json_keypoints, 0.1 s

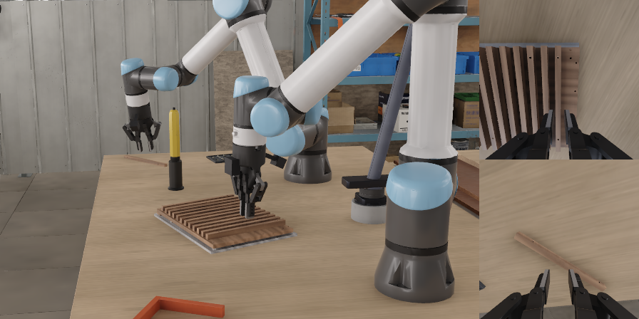R 561 -709 66, -12 -16 -98, 96 -26 -7, 28. L 337 110 82, 3 -1 -100, -37 93 -2, 16. Camera 569 1569 539, -14 -96 -23, -99 15 0
{"right": {"points": [575.1, -689.5, 183.5, 537.8, -702.9, 67.7, 584.2, -715.2, 64.2]}, "left": {"points": [333.1, 111.4, 202.3, 330.1, 126.3, 82.0, 343.3, 93.1, 82.8]}}

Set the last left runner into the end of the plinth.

{"right": {"points": [558.2, -687.2, 183.9, 524.9, -702.1, 67.0, 572.8, -700.5, 63.1]}, "left": {"points": [333.0, 111.3, 202.4, 330.1, 126.3, 82.1, 343.3, 93.0, 82.9]}}
